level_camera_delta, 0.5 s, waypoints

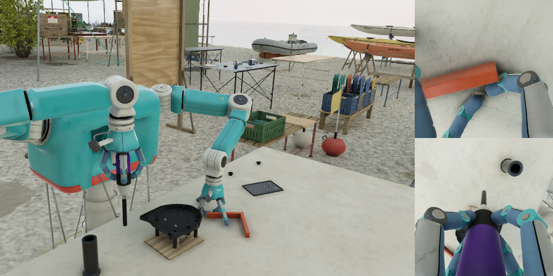R -192 383 812, 1 100 0, -26 0 96, 28, tips 0 -22 120, 20 0 119, 0 19 119, -21 0 120. L 46 677 1147, 0 100 0, -84 0 -54, 11, tips 0 12 111, 96 0 108, 0 -12 111, -95 0 110. Base. Camera 675, 1 32 95, 100 -5 0

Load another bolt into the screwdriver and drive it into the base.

R500499500500500500485t500526484i465495473m500470479r535495472 L500502501500500500489t500492500i500500500m500507500r498500499 B500500500
